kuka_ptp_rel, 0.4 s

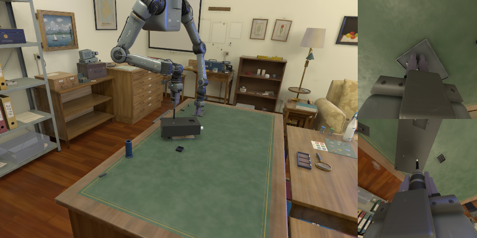R joints -32 15 -12 119 -42 -82 -1, 195 -175 285, 0 0 -100, 87 -50 0, 37. L joints 23 31 -104 45 -17 -5 -22, 206 338 16, -4 -6 -100, -79 61 0, 10. Torso joints 778. Base. Camera 742 -1447 750, -34 85 -40, 92 39 5

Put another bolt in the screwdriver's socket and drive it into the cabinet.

R: GRIP(27.3)
L: PTP_REL {A1 -0.04, A2 -0.05, A3 -0.01, A4 -0.16, A5 0.02, A6 0.07, A7 -0.02}
L: GRIP(0.0)
